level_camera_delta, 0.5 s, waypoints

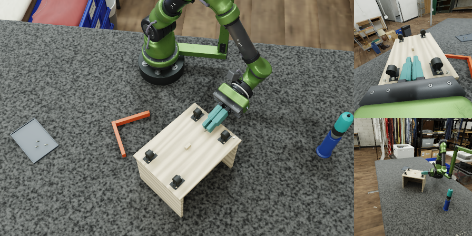R 77 919 545, -68 27 -69, -71 0 70, 6. Camera 1108, -1 85 53, 100 1 0

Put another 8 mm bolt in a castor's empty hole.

R471463502548524482494
